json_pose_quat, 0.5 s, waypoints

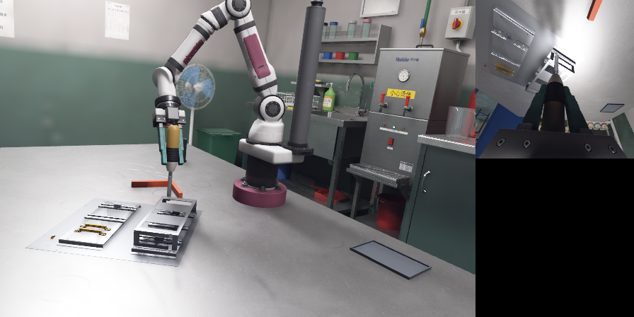R 312 8 144, 10 52 -85, -99 14 -3, 33. Camera 711 862 376, -57 -79 -22, -82 56 10
{"arm": {"position": [0.312, 0.008, 0.144], "rotation": [0.217, -0.634, 0.722, 0.171], "gripper": 0.033}}

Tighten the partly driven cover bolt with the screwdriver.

{"arm": {"position": [0.314, 0.011, 0.138], "rotation": [0.219, -0.615, 0.740, 0.160], "gripper": 0.001}}
